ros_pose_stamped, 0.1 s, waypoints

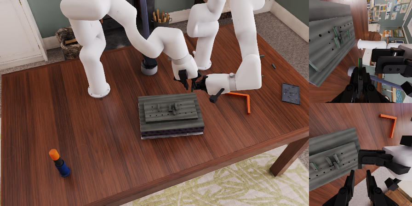R 408 54 1013, 17 30 -94, 47 81 35, 26. L 397 103 972, -51 -79 -34, -17 -30 94, 7. Camera 1114 -388 1861, -60 23 -77, 35 94 1
right_pose: {position: {x: 0.4075, y: 0.0536, z: 1.0128}, orientation: {x: 0.254, y: 0.951, z: 0.169, w: 0.046}}
right_gripper: {position: 0.0263}
left_pose: {position: {x: 0.3966, y: 0.1029, z: 0.9720}, orientation: {x: 0.788, y: -0.221, z: -0.167, w: 0.550}}
left_gripper: {position: 0.0074}

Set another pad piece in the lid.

right_pose: {position: {x: 0.4083, y: 0.0544, z: 1.0118}, orientation: {x: 0.255, y: 0.951, z: 0.170, w: 0.046}}
left_pose: {position: {x: 0.3967, y: 0.1028, z: 0.9722}, orientation: {x: 0.791, y: -0.220, z: -0.168, w: 0.545}}
left_gripper: {position: 0.0002}
